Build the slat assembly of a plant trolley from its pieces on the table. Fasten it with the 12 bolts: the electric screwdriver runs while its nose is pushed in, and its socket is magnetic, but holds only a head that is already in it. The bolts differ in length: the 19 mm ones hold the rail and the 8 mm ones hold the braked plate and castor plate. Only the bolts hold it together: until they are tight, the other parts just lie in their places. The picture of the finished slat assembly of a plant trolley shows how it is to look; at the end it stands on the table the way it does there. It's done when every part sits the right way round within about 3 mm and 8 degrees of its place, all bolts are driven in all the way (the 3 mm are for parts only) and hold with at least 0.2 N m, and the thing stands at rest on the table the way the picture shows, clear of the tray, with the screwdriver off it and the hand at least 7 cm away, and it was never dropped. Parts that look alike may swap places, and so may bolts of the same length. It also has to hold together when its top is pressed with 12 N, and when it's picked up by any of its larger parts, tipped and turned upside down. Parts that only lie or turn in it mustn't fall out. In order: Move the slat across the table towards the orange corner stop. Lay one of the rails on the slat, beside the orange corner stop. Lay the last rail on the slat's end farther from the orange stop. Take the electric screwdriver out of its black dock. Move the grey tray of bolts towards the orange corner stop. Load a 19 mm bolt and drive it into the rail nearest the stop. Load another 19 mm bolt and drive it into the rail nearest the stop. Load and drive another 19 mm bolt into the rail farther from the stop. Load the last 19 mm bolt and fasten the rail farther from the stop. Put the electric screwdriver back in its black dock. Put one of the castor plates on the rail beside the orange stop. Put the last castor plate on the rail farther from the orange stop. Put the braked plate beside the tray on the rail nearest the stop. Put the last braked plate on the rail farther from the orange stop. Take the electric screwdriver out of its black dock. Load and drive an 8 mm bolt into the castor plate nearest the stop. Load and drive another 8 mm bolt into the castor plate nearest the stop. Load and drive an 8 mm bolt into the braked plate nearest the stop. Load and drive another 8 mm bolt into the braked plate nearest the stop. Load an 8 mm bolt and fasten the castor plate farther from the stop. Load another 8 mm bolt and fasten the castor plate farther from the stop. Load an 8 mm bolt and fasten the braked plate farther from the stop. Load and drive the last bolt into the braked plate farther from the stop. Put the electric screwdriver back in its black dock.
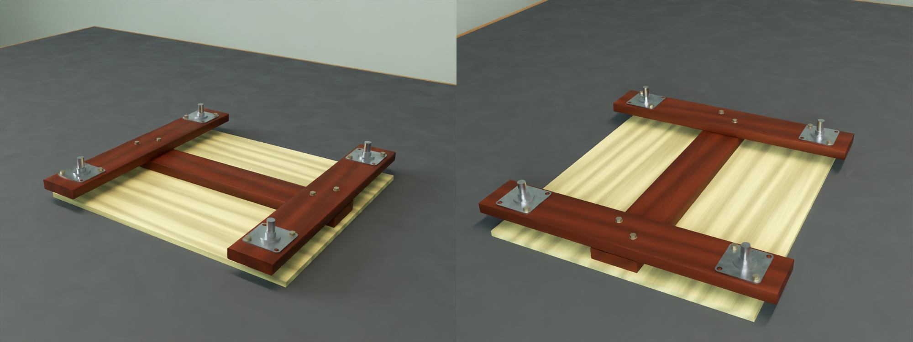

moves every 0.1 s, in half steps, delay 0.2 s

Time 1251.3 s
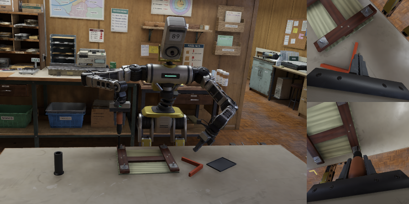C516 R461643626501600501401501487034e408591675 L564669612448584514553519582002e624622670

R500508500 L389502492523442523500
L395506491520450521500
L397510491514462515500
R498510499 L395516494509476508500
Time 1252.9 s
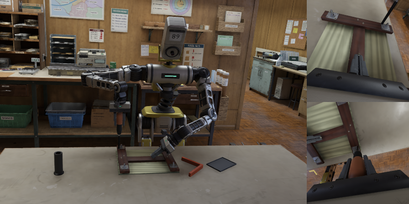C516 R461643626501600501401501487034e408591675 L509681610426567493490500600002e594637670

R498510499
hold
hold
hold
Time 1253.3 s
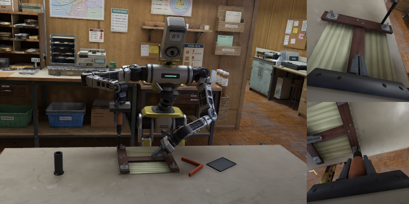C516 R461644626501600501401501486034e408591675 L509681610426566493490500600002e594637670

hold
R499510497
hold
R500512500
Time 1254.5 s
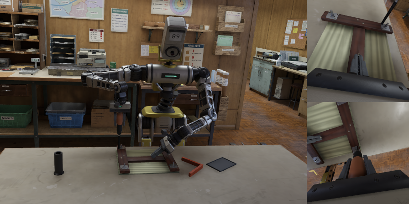C516 R461644626501600501401501487034e408592675 L509681610426566493490500600002e594637670

hold
hold
hold
hold
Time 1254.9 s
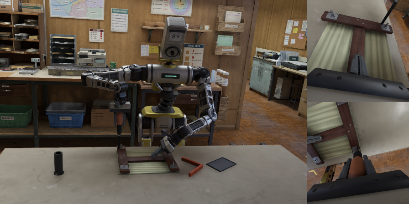C516 R461644626500600501401501487034e408592675 L509681610426566493490500600002e594637670

hold
hold
hold
hold
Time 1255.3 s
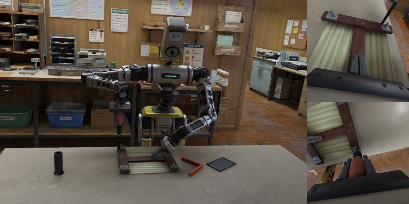C516 R461644626500600501401501487034e408592675 L509681610426566493490500600002e594637670

hold
hold
hold
hold
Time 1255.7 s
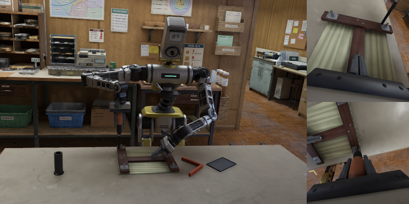C516 R461644626500600501401501487034e408592675 L509681610426566493490500600002e594637670

hold
hold
hold
hold
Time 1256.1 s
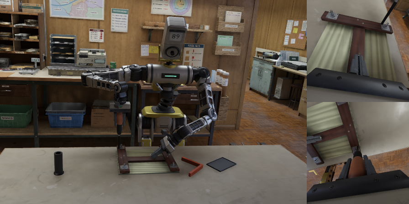C516 R461644626500600501401501487034e408592675 L509681610426566493490500600002e594637670

hold
hold
hold
hold
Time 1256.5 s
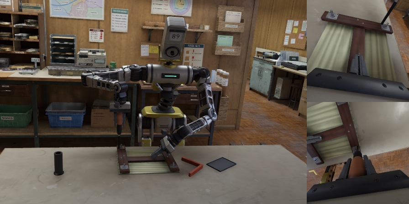C516 R461644626500600501401501487034e408592675 L509681610426566493490500600002e594637670

hold
hold
hold
hold
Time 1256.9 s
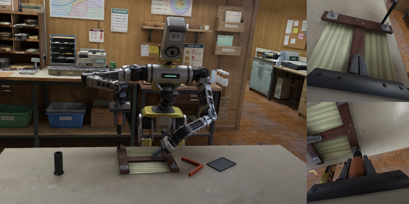C516 R461644626500600501401501487034e408592675 L509681610426566493490500600002e594637670

hold
hold
hold
R501508498
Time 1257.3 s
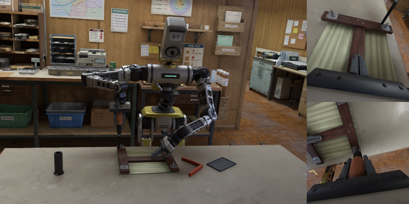C516 R461644626500600501401501487034e408592675 L509681610426566493490500600002e594637670

R501502498
R501490498500500500500
R503480499 L500502500
R510466500499500497500 L500498500
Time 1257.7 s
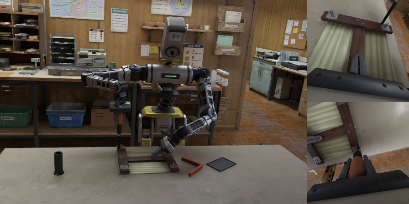C516 R462643626500600501401500487034e409592675 L509681610426566493490500600002e594637670

R522454503499500494500 L502490501
R544460506501500488500 L508476503
R568472507502500482500 L519466508499500497500
R593482510503500478500 L535464519e541502514
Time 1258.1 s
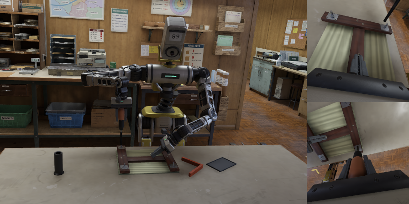C516 R465636626503600501401503487034e409591673 L509679610426567493490500600002e594637670

R610488512502500475500 L555466533501500498500
R613490512502500472500e528512459 L576474545502500497500
R610488512503500471500 L588478553501500496500
R610486512503500471500 L590480556501502496500
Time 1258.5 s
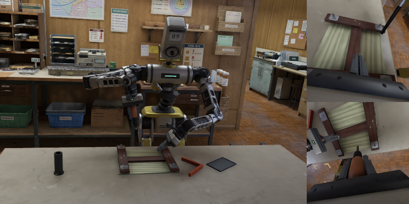C516 R485632629520598503403520487034e414593666 L518672615427568492490500599002e603637673

R612488513503500471500 L588480555502502494500
R610490512502500472500 L590480556502500494500
R606490512502500472500 L588478555501500496500
R598488509501500474500 L582482551502502497500
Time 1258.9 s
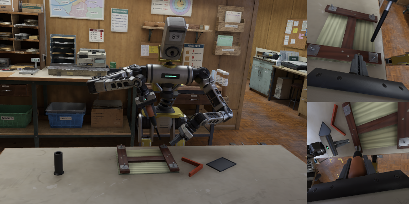C516 R509630631540591505409540488034e421597657 L537667626430571493490501599002e622636682

R581488505500500478500 L569488540502502497500
R557490502501500484500 L550492527
R533494501501502491500 L530496516501500498500
R514498500501500496500
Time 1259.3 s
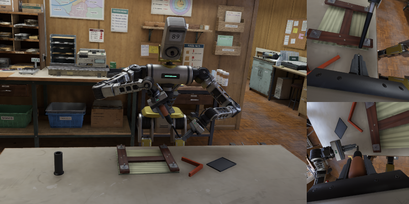C516 R529628633555583506417555488034e431602649 L554664636432573493490500600002e637631694

hold
hold
L500500500
hold
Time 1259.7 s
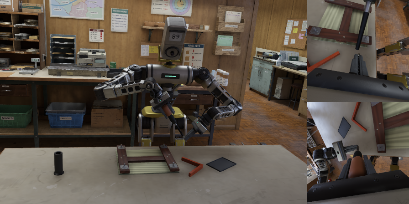C516 R532628633557582507419558488034e434604648 L556663637433574493490500600002e639629696

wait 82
R501500503
R503504509
R507510512
R510512510
R509512504
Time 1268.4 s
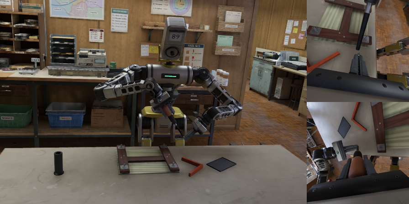C516 R532628634557582507419557488034e434604648 L556663637433574493490500600002e639629696

R508510503
R506510502
R509514501 L497494501
R509514501e504500498
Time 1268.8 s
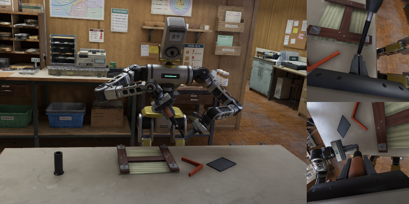C516 R534631635557582507419558488034e435605648 L557664638433574494490500600002e639629696

R507514500
R506510502
hold
R503508499 L491490499498500511500
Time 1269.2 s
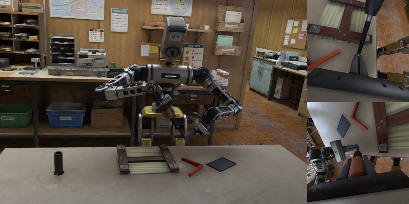C516 R535632635557582507419558488034e435605648 L557664638434575494490500599002e640628696

L491492499496500524500
L488492499496502531500
L490492500496502534500
L491490499496500527500
